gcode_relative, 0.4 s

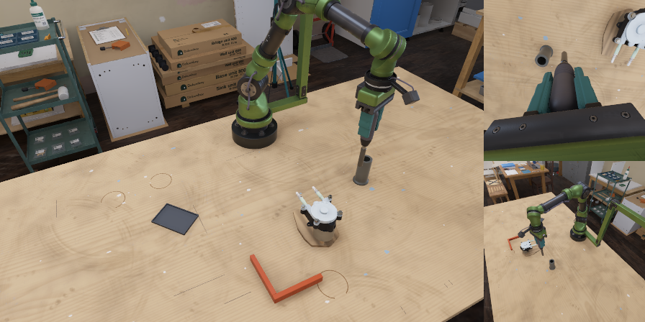R 415 126 247, -1 0 -100, 33 -95 -1, 32. Camera 960 -464 783, -70 30 -65, 42 90 -4

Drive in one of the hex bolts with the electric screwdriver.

G91 G1 X45.0 Y-76.1 Z-1.5 A0.1 B-0.4 C-1.6 S0.0
